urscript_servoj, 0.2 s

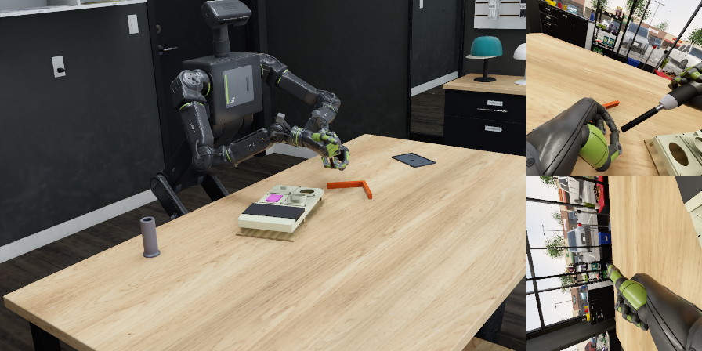R joints 38 22 -21 87 19 -32 147, 711 -187 233, 73 60 33, 65 -44 -61, 0, tips 64 95 80, 22 32 66, 5 28 63, -11 27 62, -28 39 72. L joints 61 15 -79 85 13 -49 129, 603 -97 69, 28 -76 -58, -92 -38 6, 0, tips 17 -38 106, 19 -51 108, 7 -44 67, -10 -41 60, -22 -41 55. Torso joints 337. Base. Camera 1712 -1724 731, -62 71 -32, 76 64 -6
servoj([0.6614, 0.3802, -0.3617, 1.5237, 0.3267, -0.5663, 2.5644]) # right
rq_move(255) # right
set_thumb([0.064, 0.095, 0.080]) # right
set_index([0.022, 0.032, 0.066]) # right
set_middle([0.005, 0.028, 0.063]) # right
set_ring([-0.011, 0.027, 0.062]) # right
set_little([-0.028, 0.039, 0.072]) # right
servoj([1.0664, 0.2645, -1.3779, 1.4803, 0.2306, -0.8524, 2.2560]) # left
rq_move(255) # left
set_thumb([0.017, -0.038, 0.106]) # left
set_index([0.019, -0.051, 0.108]) # left
set_middle([0.007, -0.044, 0.067]) # left
set_ring([-0.010, -0.041, 0.060]) # left
set_little([-0.022, -0.041, 0.055]) # left
set_torso([0.337])
set_base([0.000, 0.000, 0.0000])

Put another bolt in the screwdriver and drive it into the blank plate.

servoj([0.6639, 0.3810, -0.3625, 1.5254, 0.3289, -0.5743, 2.5653]) # right
set_thumb([0.064, 0.096, 0.080]) # right
set_index([0.022, 0.035, 0.062]) # right
set_middle([0.005, 0.033, 0.058]) # right
set_ring([-0.012, 0.030, 0.057]) # right
set_little([-0.028, 0.040, 0.070]) # right
servoj([1.0666, 0.2684, -1.3763, 1.4749, 0.2488, -0.8280, 2.2484]) # left
set_thumb([0.018, -0.040, 0.106]) # left
set_index([0.020, -0.049, 0.106]) # left
set_middle([0.006, -0.044, 0.067]) # left
set_little([-0.021, -0.040, 0.055]) # left
